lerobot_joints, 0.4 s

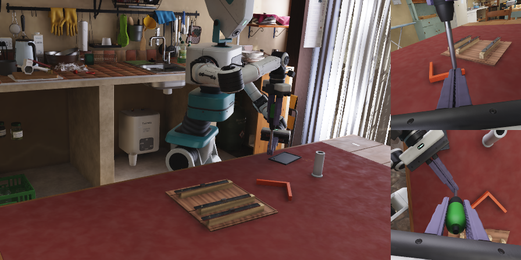R joints 95 56 -80 123 -80 100 21, 370 -220 238, 1 1 -100, 73 -68 0, 30. L joints 38 17 -72 91 -77 26 -65, 371 -208 99, 0 -97 -23, -100 0 0, 1. Torso joints 354. Base. Camera 569 -1942 702, -28 91 -29, 95 31 5
{"right_j1.pos": 95.4, "right_j2.pos": 56.1, "right_j3.pos": -80.2, "right_j4.pos": 122.7, "right_j5.pos": -80.0, "right_j6.pos": 99.8, "right_j7.pos": 20.6, "right_grip.pos": 24, "left_j1.pos": 37.6, "left_j2.pos": 16.9, "left_j3.pos": -72.3, "left_j4.pos": 90.5, "left_j5.pos": -76.9, "left_j6.pos": 26.2, "left_j7.pos": -65.1, "left_grip.pos": 1, "t1.pos": 353.9, "forward.pos": 0.0, "left.pos": 0.0, "turn_left.pos": 0.0}

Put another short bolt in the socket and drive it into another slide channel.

{"right_j1.pos": 94.8, "right_j2.pos": 56.7, "right_j3.pos": -80.4, "right_j4.pos": 123.2, "right_j5.pos": -80.6, "right_j6.pos": 99.0, "right_j7.pos": 20.5, "right_grip.pos": 16, "left_j1.pos": 27.2, "left_j2.pos": 12.8, "left_j3.pos": -61.4, "left_j4.pos": 84.8, "left_j5.pos": -65.3, "left_j6.pos": 33.4, "left_j7.pos": -86.4, "left_grip.pos": 0, "t1.pos": 354.0, "forward.pos": 0.0, "left.pos": 0.0, "turn_left.pos": 0.0}
